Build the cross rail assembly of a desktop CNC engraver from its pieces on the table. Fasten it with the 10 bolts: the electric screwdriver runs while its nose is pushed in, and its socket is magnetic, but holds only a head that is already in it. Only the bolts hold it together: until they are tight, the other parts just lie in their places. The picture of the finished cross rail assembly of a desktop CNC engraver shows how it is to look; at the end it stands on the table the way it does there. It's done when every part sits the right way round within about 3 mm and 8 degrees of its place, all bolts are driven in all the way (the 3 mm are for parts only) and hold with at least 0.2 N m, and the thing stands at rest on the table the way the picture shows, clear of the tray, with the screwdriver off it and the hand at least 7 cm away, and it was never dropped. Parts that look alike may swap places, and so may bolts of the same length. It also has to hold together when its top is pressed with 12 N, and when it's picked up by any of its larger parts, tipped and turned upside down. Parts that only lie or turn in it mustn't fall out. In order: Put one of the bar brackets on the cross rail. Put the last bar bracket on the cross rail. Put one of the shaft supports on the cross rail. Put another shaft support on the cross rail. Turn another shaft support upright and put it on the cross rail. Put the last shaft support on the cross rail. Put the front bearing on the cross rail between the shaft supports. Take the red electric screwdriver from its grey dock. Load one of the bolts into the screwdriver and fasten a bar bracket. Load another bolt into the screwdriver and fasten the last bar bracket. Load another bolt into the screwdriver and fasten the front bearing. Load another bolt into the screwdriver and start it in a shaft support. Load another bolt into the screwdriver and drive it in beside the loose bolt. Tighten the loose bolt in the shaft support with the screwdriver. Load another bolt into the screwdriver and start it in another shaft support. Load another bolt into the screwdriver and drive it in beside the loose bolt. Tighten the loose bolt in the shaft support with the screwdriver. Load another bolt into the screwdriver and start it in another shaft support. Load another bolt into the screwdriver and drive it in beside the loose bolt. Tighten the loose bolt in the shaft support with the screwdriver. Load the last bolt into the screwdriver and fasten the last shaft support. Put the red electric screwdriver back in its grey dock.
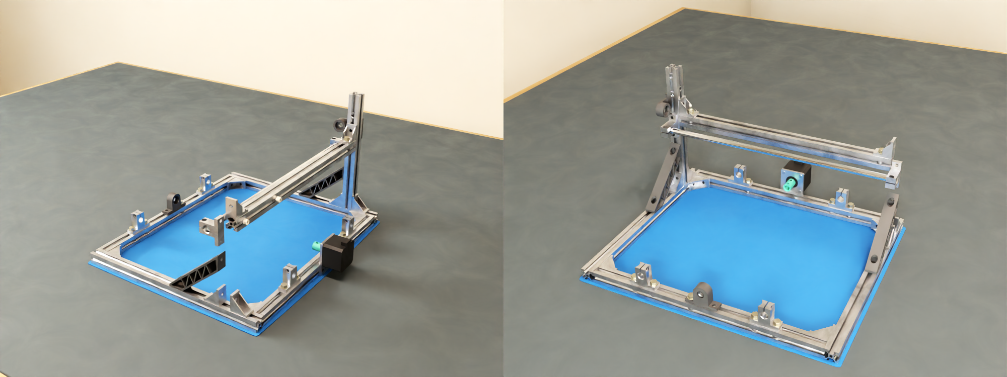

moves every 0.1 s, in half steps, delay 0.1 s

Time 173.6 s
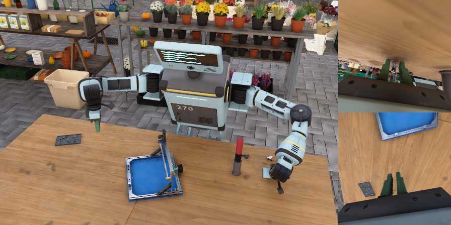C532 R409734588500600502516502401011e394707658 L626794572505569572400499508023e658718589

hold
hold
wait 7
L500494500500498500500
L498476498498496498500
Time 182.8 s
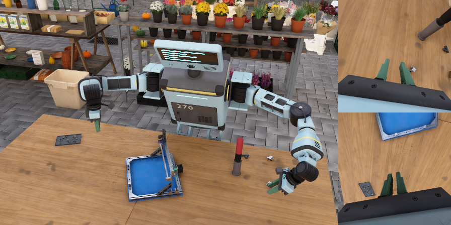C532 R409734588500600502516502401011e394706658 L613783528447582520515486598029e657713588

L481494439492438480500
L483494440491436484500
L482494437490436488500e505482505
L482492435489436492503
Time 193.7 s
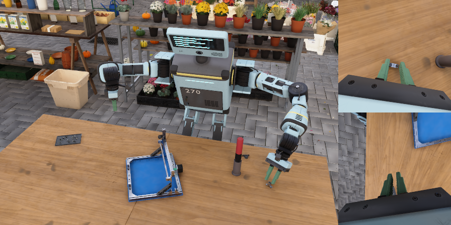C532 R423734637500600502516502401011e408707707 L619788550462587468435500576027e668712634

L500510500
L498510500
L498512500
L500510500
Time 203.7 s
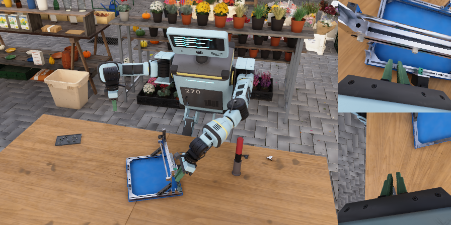C532 R423734637500600502516502401011e408707707 L506789558451587492485501599013e586722614

hold
hold
hold
hold
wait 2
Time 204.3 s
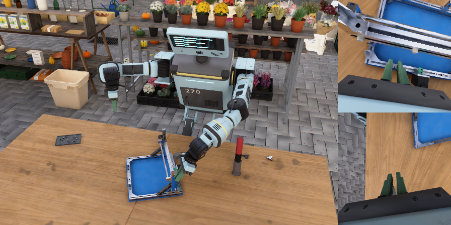C532 R423734637500600502516502401011e408707707 L506789558451587492485501599013e586722614

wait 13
L500500500500500500514
L500500500500500500510
hold
hold
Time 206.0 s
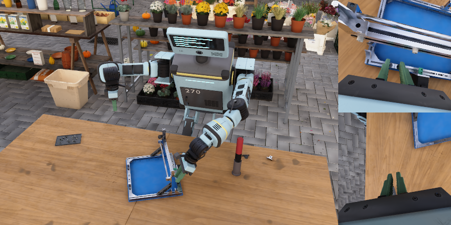C532 R423734637500600502516502401011e408707707 L506789558451587492485501599023e586722614

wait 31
L500492500
L500482500
L500468500
L502460502
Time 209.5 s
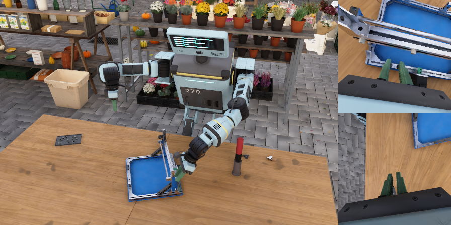C532 R423734637500600502516502401011e408707707 L506785558451587492485501599023e587720613

L520446502493506496500
L544436505483514491500
L564432508477522483500
L573436514472530478500e565416499
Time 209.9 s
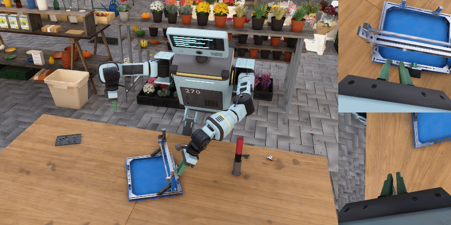C532 R423734637500600502516502401011e408707707 L514772559456589487495512599023e598707611

Re500500500 L573440512470534474500
L571438510469536471504
L575450513470538468500e548434516
L574436506470540468500
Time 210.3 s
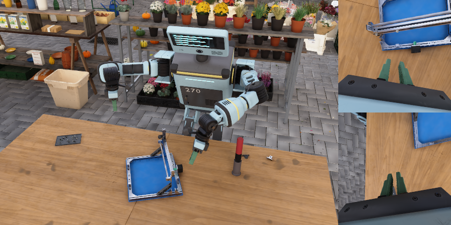C532 R423734637500600502516502401011e408707707 L528761561468592477521530593027e611691613

L573444510472542464500
L569444510473542460500
L569448510476542459500e538470516
L569452510478542457500
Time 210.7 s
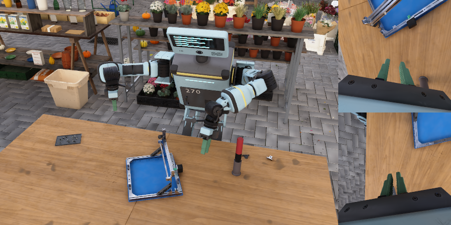C532 R423734637500600502516502401011e408708706 L543749564485592465557537573027e620681618

L573456510480540455500e540488512
L575454511483540452500e543494510
L577458511487540453500e543498510
L579462511487538451500e544500513
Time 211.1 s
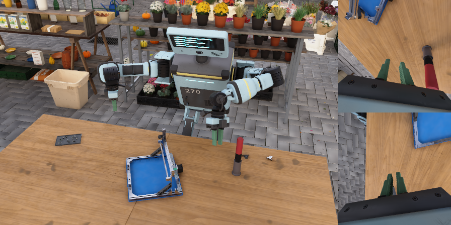C532 R423734637500600502516501401011e408707706 L561738566505588453588518543027e629679621

L583468512490538449500e547510511
Re500494502 L586468511494536450500e549512512
L589468511496532450500e550512514
L589470511497530451500
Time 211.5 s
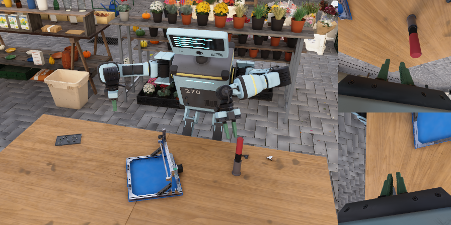C532 R423734637500600502516501401011e408707707 L577732569520581445597489520027e640681624

L587470513501526455500
L581470514501522462500
L567476511502516470500e543510519
L552482506502510478500
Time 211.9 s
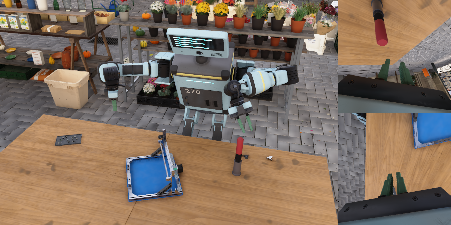C532 R423734637500600502516502401011e408707707 L595725572533572439591460502027e651681629

L528490501
L510496502501500496500
hold
hold
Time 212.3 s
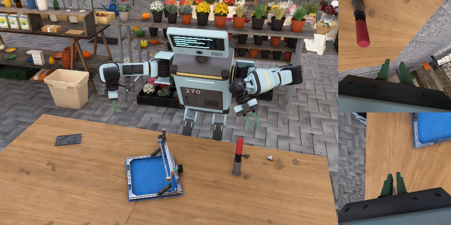C532 R423734637500600502516502401011e408707707 L600723573537570439588453499027e653682630

hold
B498501500
B491506500
B480514500
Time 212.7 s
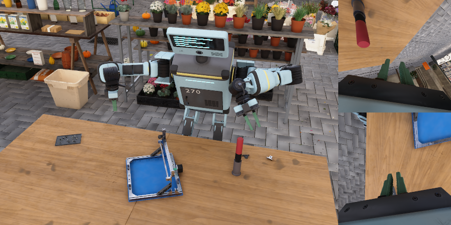C532 R424734637500600502516502401011e409707708 L601724573537570439588453499027e654682631

B468523500
B460528500
B459529499
B463526499
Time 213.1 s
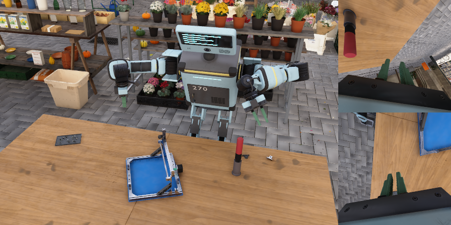C532 R442734652500600501516501401011e424707720 L619723588537570439588453499027e669682643

B471520500
B483511500
hold
hold
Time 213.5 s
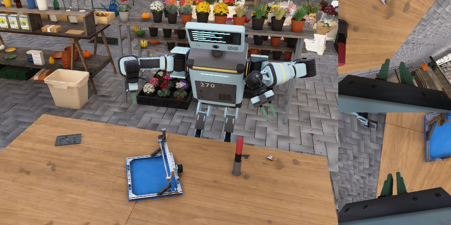C532 R448733657500600501516501401011e432707727 L625723593536570439588453499027e677682650

hold
hold
hold
hold
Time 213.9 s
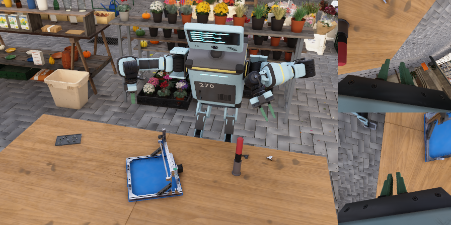C532 R447734657500600502516502401011e431707726 L624723592537570439588453499027e677682649

hold
hold
L500500500
hold
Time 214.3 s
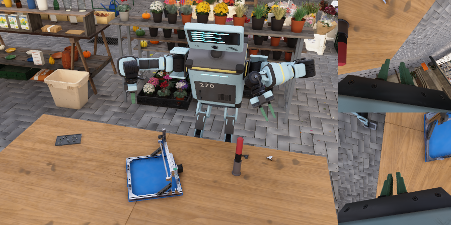C532 R447734657500600502516502401011e431707726 L624723592537570439588453499027e677682650

hold
hold
L500506500
L500524502
L500548502
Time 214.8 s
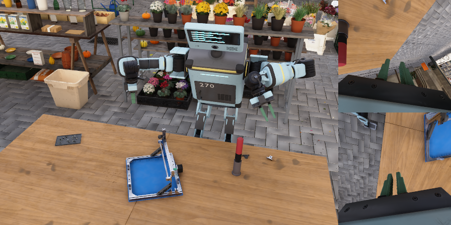C532 R447734657500600502516502401011e431707726 L624727592537570439588453499027e677683649

L502572500
L502590498e499532485
L502596498
L500596500
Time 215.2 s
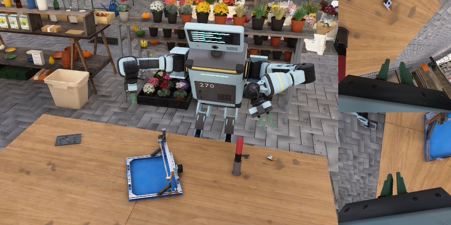C532 R447734657500600502516502401011e431707726 L624743592537570439588453499027e676690646

L500594502e491536482
L502594502
L502594500
L502594498e485542483
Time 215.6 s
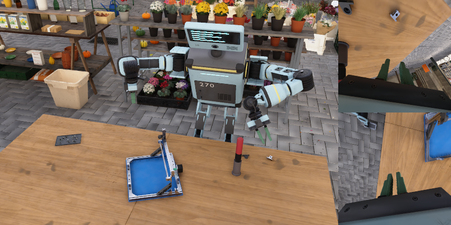C532 R447734657500600502516502401011e431706726 L624767592537571439588453499027e674698642

L502586498
L504578499
L502564498
L500542498e499536496
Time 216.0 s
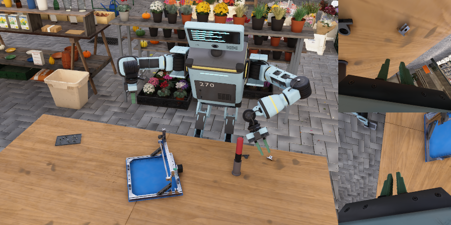C532 R447734657500600502516502401011e431706727 L625781592537571439588453499027e671707639

L500520500
hold
hold
hold
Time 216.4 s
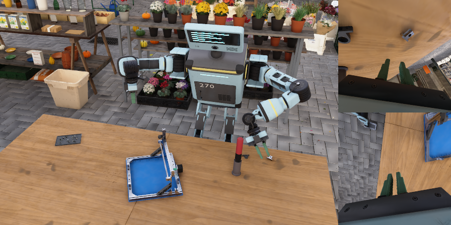C532 R447734657500600502516501401011e431707726 L625783592536571439588453499027e672710639

hold
hold
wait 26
L505498505504502503500
L511494514509508504500
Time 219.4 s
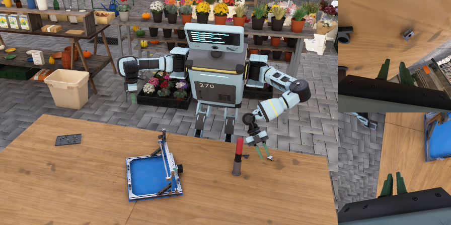C532 R447734656500600502516502401011e431707726 L625783592536572440589454498027e673709640

L520496522520518510500
L525506527533530517500
L527512530541538520500
L525514529542542525500
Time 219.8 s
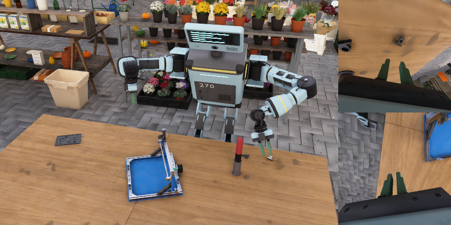C532 R447734657500600502516502401011e431707726 L630784598516586452590467471027e688708650

L524516531540544526500
L524518533537544528500
L521520529528536524500
L515522517515522515500
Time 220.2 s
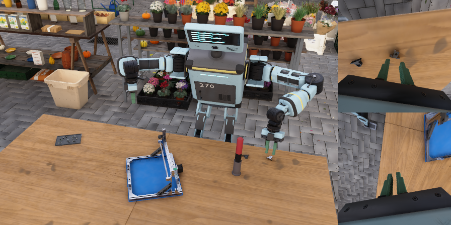C532 R447734657500600502516502401011e431707726 L635788604488596476579495439027e700711663

L507520507507510507500e506500509
L502510502
hold
hold
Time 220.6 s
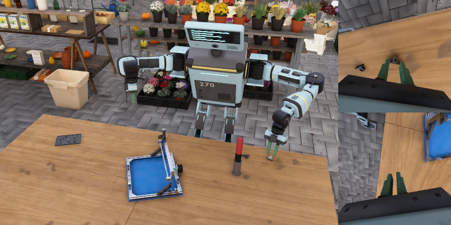C532 R447734657500600502516502401011e431706727 L636790605483596479577499436027e700711664

hold
hold
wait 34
L500504500
L500508498502502500500
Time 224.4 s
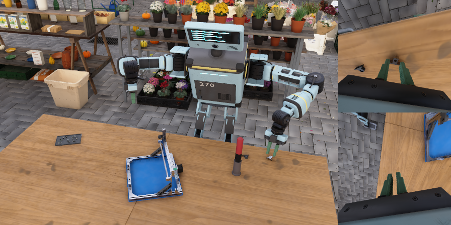C532 R447734657500600502516502401011e431706727 L636791605484596479577499436027e700711664

L500510498
L500508500
L500510500
L500510500
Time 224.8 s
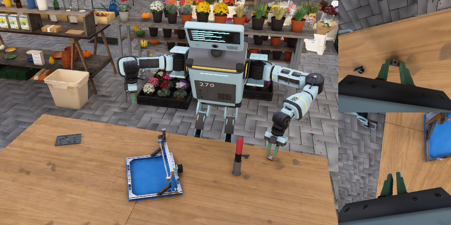C532 R447734657500600502516502401011e431706727 L636793605483597480576500435027e700712663

L500510500
L500510500
L500510500
L500508500
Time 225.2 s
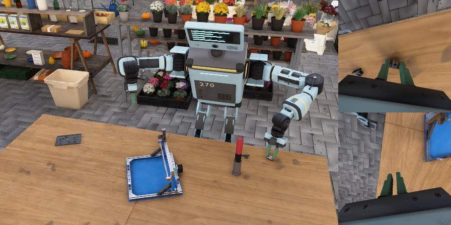C532 R447734657500600502516502401011e431706727 L636795605483597480576500435027e699712662

L500508500
L500508500
hold
L500500500
hold
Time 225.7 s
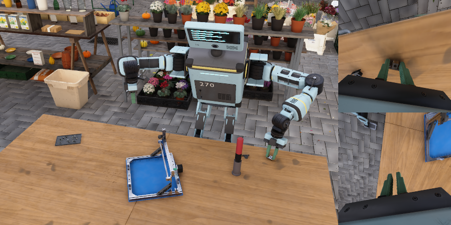C532 R447734657500600502516502401011e431706727 L636796605483596480576500435027e699712662

hold
hold
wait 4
L502498500500500500473
hold
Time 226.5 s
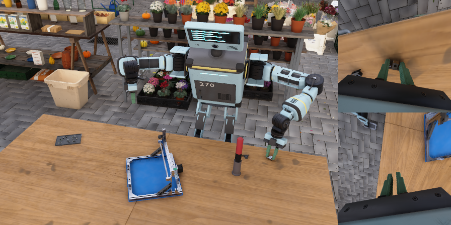C532 R447734657500600502516502401011e431706727 L636795605483597480576500435024e699712662

hold
hold
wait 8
L498494500
L490476498500498500500
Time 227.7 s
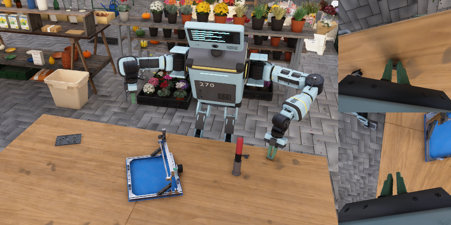C532 R447734657500600502516502401011e431706727 L636795605483597480576500435013e699712662

L472462499501492504500
L438462496504480513500
L411472495506468522500
L399486494509462528500e461494458
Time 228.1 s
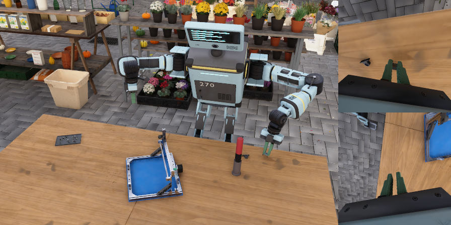C532 R447734657500600502516502401011e431706727 L624788604478595479584508447013e696711658

L397494494512460531500
L402494493514458533500
L405494496516456534500
L407496498518456534500
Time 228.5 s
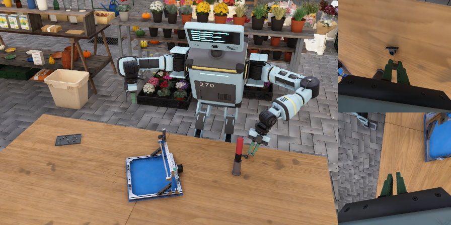C532 R447734657500600502516502401011e431706726 L600786603460589479591537482013e687712650

L407498498522456535500e461514470
L409496496523456537500
L409494494525456538500
L409494494530458536500
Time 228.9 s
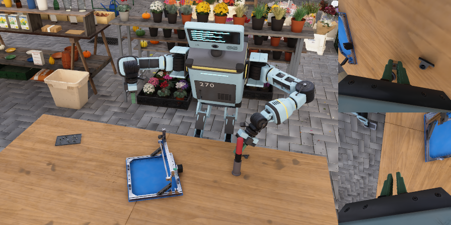C532 R447734657500600502516502401011e431706727 L580785602444580479578560519013e679716643

L410492492532460537500e456522475
L410492492533460537500
L412494493536462536500
L412494493538466536500
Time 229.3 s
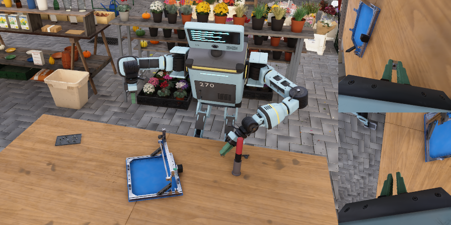C532 R447734657500600502516502401011e431706727 L563784601431569480553568550013e669722638

L412494493540468536500e450536484
L412494493542468537500
L412492493542470535500
L412492493542474535500
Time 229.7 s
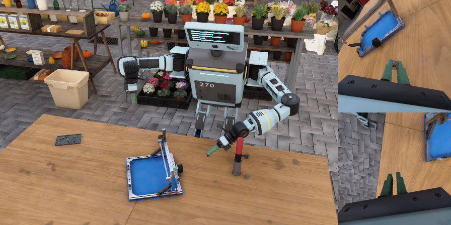C532 R447734657500600502516502401011e431706727 L541782599417553482517555582013e657731635

L410492491542476533500e433544497
L408494490543478531500
L404494489543482531500
L402500489543484531500
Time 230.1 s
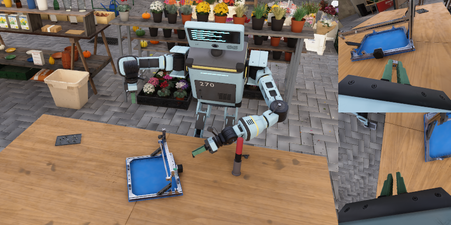C532 R447734657500600502516502401011e431706727 L521781597409537484494526596013e642742636

L400500489539486528500
L406506492534490523500
L422516493527492518500
L452528497515496509500
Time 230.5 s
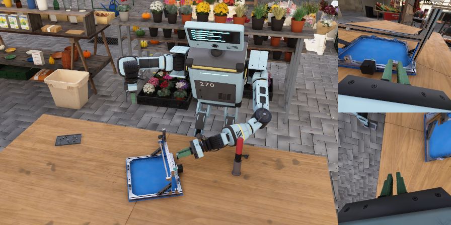C532 R447734657500600502516502401011e431706727 L504782595405527485485502599013e621756643

L478530498
L494518497
hold
L500500500
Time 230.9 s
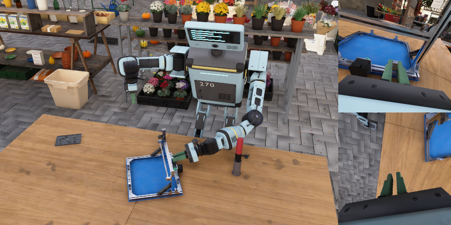C532 R447734657500600502516502401011e431706727 L501786594405526485485501599013e615759646

hold
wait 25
L500502498
L502504498
L503508496
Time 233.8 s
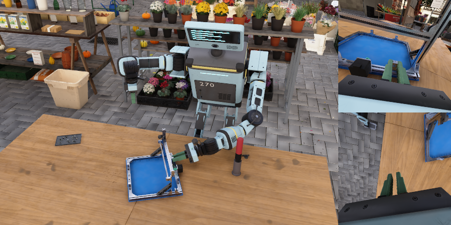C532 R447734657500600502516502401011e431706727 L501787594405526485485501599013e615759646

L501508496
L500508498
L500510500
L500500500
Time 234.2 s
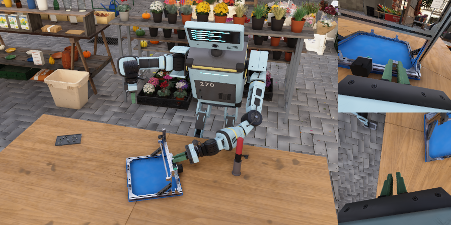C532 R447734657500600502516502401011e431706727 L501787594404526485485501599013e614760647

hold
L500500500500500500500
hold
hold
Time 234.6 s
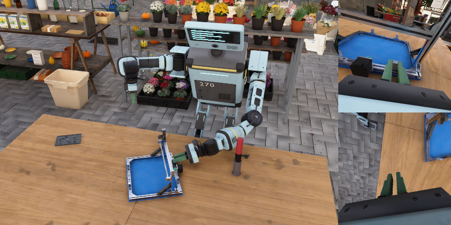C532 R447734657500600502516502401011e431706727 L501787594405526485485501599013e615760647

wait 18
L501498504
hold
L502502502
L502506502
